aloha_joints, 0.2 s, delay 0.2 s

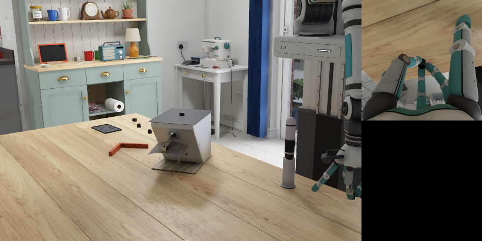R joints -54 67 97 0 15 -146, 347 399 50, 0 0 -100, -94 -34 0, 14, tips 0 -14 147, 98 -32 141, 9 12 147, -9 12 147, -89 -29 145. Torso joints 871. Base. Camera 1404 1085 571, -54 -80 -24, -83 56 -2
[-0.947, 1.166, 1.700, 0.001, 0.269, -2.544, 0.09, 0.000, -0.014, 0.147, 0.098, -0.032, 0.141, 0.009, 0.012, 0.147, -0.009, 0.012, 0.147, -0.089, -0.029, 0.145, 0.871, 0.000, 0.000, 0.000]

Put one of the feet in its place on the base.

[-0.919, 0.955, 1.860, 0.002, 0.321, -2.491, 0.00, 0.000, -0.006, 0.142, 0.100, -0.032, 0.140, 0.004, 0.005, 0.142, -0.004, 0.005, 0.143, -0.090, -0.029, 0.145, 0.871, 0.000, 0.000, 0.000]
